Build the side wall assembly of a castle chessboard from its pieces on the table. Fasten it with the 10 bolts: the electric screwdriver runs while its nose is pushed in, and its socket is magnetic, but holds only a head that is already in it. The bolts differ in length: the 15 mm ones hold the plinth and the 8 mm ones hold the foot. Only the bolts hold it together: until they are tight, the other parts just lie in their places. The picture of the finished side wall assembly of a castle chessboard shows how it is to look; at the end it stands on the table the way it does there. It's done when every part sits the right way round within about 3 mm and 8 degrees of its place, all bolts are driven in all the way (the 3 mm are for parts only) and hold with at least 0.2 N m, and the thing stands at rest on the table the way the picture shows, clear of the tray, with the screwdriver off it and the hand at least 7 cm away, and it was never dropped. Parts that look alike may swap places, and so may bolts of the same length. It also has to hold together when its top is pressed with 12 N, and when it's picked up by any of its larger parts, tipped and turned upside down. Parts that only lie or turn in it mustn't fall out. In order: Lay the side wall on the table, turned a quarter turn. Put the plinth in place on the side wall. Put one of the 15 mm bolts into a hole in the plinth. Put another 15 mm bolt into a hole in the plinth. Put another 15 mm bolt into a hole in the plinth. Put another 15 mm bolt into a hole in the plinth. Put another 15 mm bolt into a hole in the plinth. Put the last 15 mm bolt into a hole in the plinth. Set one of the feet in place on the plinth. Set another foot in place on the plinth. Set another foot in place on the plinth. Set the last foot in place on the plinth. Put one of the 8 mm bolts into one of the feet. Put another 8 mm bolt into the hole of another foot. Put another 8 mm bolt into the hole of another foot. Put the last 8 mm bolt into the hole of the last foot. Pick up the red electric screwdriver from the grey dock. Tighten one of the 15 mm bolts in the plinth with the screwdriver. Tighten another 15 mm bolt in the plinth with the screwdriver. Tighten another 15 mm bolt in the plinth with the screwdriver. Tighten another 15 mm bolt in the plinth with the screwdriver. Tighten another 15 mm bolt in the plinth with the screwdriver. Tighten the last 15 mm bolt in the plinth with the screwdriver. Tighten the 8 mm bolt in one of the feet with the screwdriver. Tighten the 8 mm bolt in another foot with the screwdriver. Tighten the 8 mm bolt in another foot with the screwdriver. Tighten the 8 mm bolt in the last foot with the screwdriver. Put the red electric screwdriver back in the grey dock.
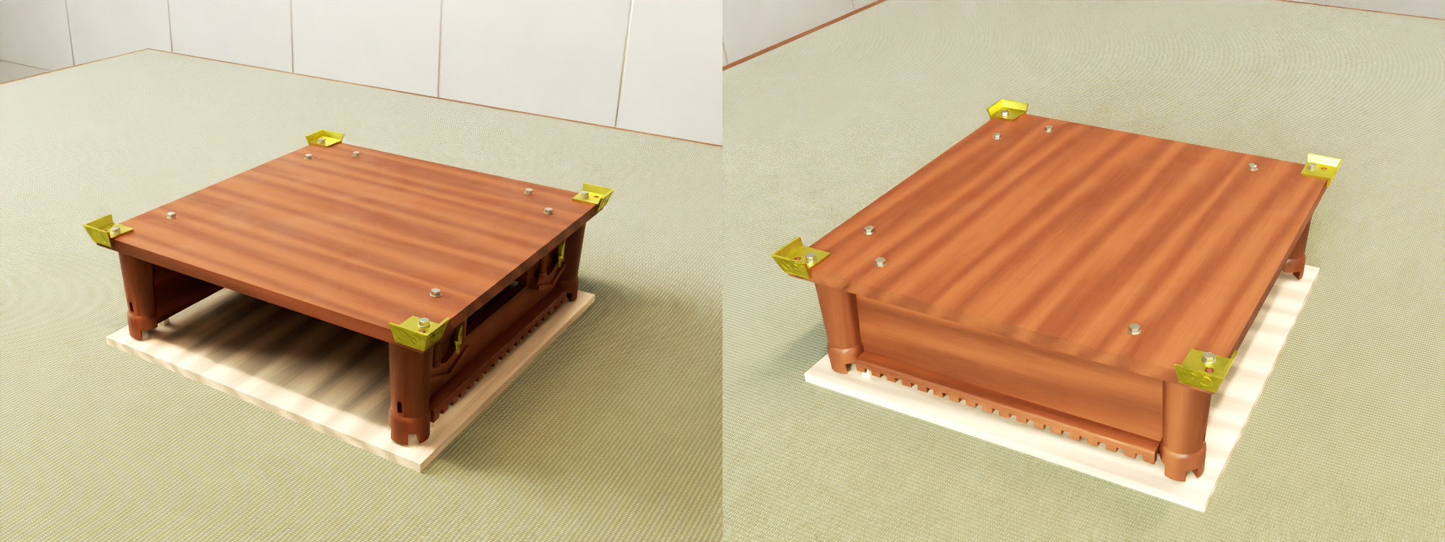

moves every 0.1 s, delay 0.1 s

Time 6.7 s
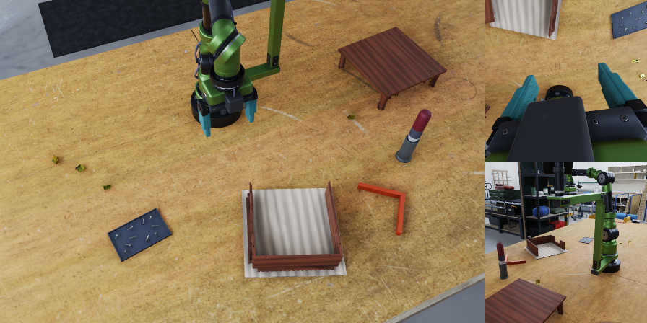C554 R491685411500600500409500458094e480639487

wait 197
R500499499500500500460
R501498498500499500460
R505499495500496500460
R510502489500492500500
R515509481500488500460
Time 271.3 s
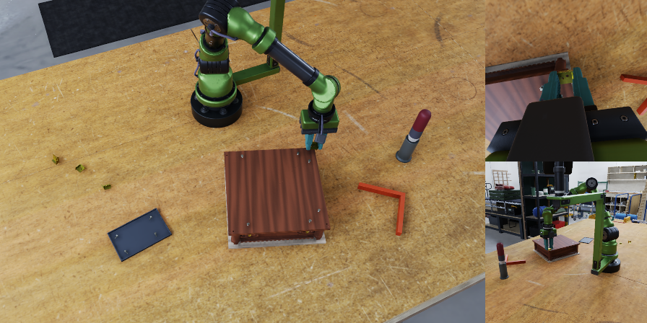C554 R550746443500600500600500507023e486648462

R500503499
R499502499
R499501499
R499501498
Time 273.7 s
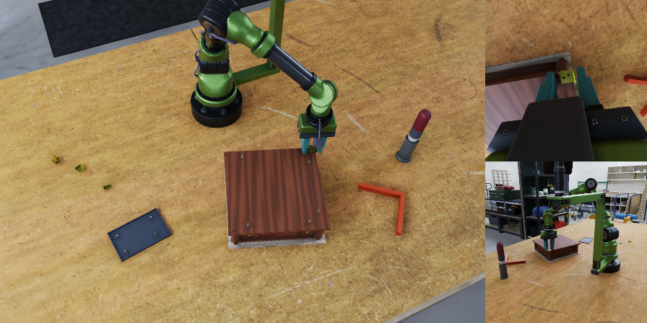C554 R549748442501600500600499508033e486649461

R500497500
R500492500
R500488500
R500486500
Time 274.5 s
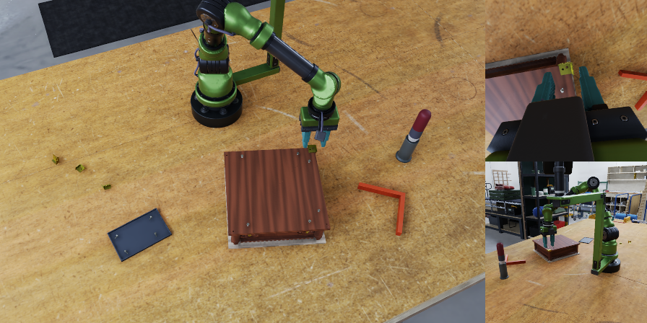C554 R550741442501600500600499508040e484647465

hold
hold
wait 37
R500498500
R499495500500501501500
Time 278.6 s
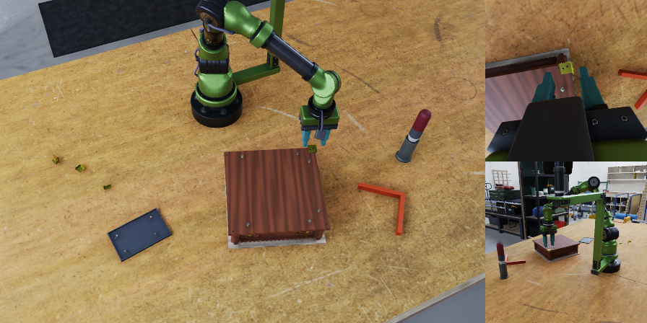C554 R549740443501600500600499508040e484647465

R496489499502504501500e496499502
R491483498504508502500
R484480498507515504500
R478480498511523506500
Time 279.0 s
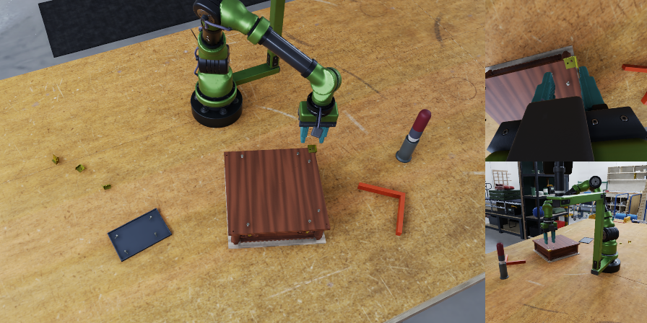C554 R547735442498600504600502498040e483646467

R473485499513528507500
R471491501514529508500
R471495502515530508500
R473497503515530509500
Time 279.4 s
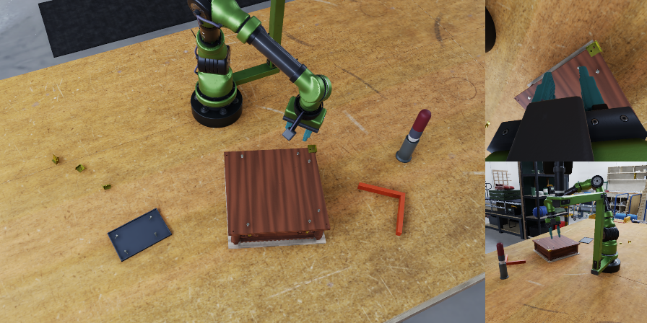C554 R535729442494597525590516460040e479645469

R475498504515530509500
R477498505515530510500
R478498505515529510500
R480498505515529510500
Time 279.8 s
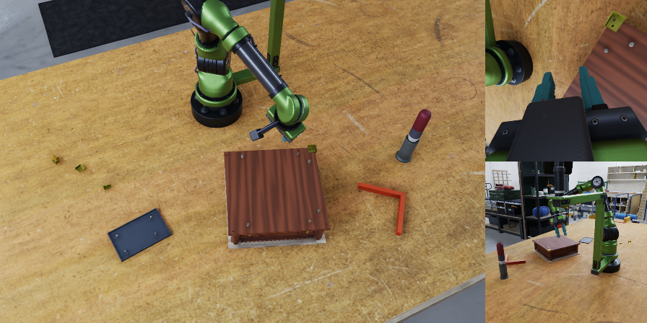C554 R524728443498588548560540431040e476646467

R482499505516529510500
R483500504516529510500
R484500504516528511500
R485499502516528511500
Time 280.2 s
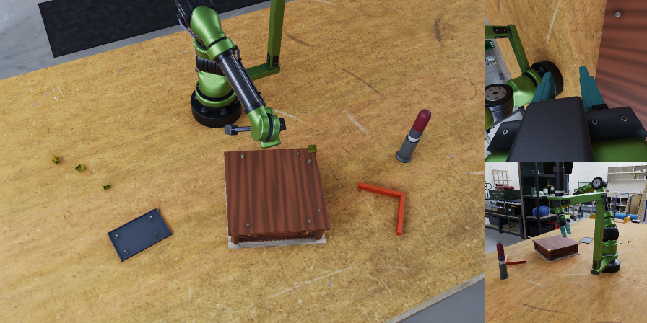C554 R516727445511575566519563425040e473647464

R487498501516528510500
R488498500517528510500
R488499499518528510500
R487500498517528510500
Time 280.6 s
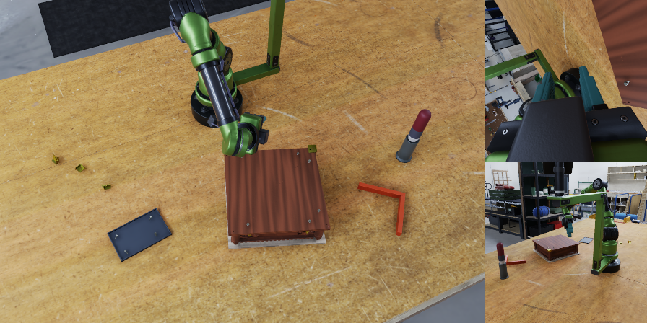C554 R511727445531560574479580444040e469648463

R488500497517528510500
R488500495518528510500
R488501492519528510500
R487502490519527509500
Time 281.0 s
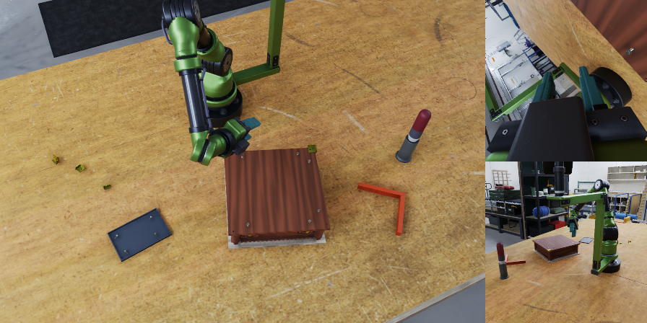C554 R505727444554547570449584482040e465649462

R486503489518527509500
R484503488518528508500
R482504487519528508500
R480506486519528507500e495503498
